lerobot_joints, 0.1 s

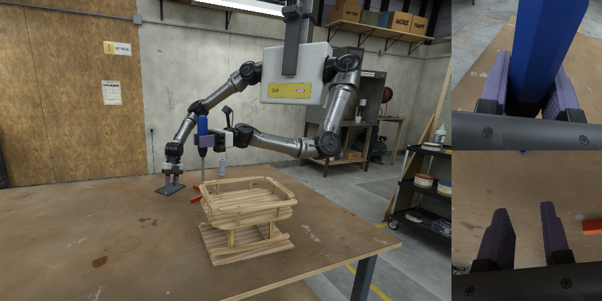R joints 20 54 -52 78 60 -42 -48, 454 -440 78, 29 12 -95, -88 42 -21, 28. L joints 33 0 -54 83 -42 -32 -115, 615 -121 371, 90 -43 -2, -43 -90 0, 32. Torso joints 540. Base. Camera 1154 319 519, -82 -51 -25, -54 84 3
{"right_j1.pos": 19.6, "right_j2.pos": 54.3, "right_j3.pos": -52.0, "right_j4.pos": 78.0, "right_j5.pos": 60.4, "right_j6.pos": -41.9, "right_j7.pos": -48.3, "right_grip.pos": 30, "left_j1.pos": 33.1, "left_j2.pos": 0.2, "left_j3.pos": -53.9, "left_j4.pos": 82.5, "left_j5.pos": -41.7, "left_j6.pos": -31.9, "left_j7.pos": -114.6, "left_grip.pos": 34, "t1.pos": 539.6, "forward.pos": 0.0, "left.pos": 0.0, "turn_left.pos": 0.0}

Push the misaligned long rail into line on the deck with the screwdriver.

{"right_j1.pos": 22.4, "right_j2.pos": 53.5, "right_j3.pos": -56.2, "right_j4.pos": 71.4, "right_j5.pos": 55.6, "right_j6.pos": -43.0, "right_j7.pos": -59.2, "right_grip.pos": 30, "left_j1.pos": 33.2, "left_j2.pos": 0.2, "left_j3.pos": -53.9, "left_j4.pos": 82.5, "left_j5.pos": -41.7, "left_j6.pos": -31.9, "left_j7.pos": -114.6, "left_grip.pos": 21, "t1.pos": 539.8, "forward.pos": 0.0, "left.pos": -0.1, "turn_left.pos": 0.0}
